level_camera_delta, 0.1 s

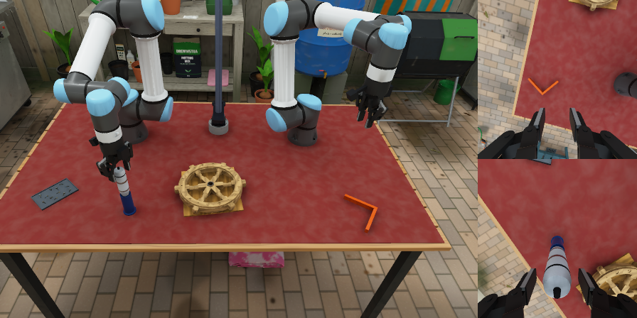R -379 792 836, 1 100 0, 48 0 88, 62. L 442 602 922, 0 100 -1, -32 1 95, 38. Camera 1001, 2 65 76, 100 -4 0

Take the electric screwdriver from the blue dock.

R500500500500500500482 L500500500
